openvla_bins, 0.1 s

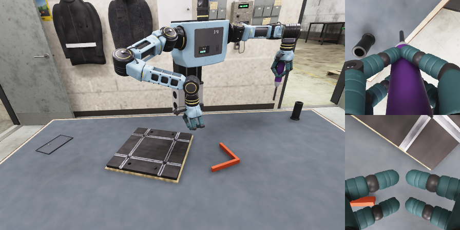R 99 67 863, 9 87 49, -34 -43 83, 6, tips 19 -11 109, 19 11 109, -19 11 109, -19 -11 109. L 593 -222 1003, 6 86 51, -65 -35 67, 0, tips 21 5 128, 19 -9 129, -19 -9 130, -19 14 131. Base. Camera 548, -5 -89 -46

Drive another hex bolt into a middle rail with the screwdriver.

128 128 128 128 128 128 13 128 128 128 128 128 128 128 128 128 128 128 128 134 127 124 128 128 128 0 128 128 128 128 128 128 128 128 128 128 128 128 128 128 128
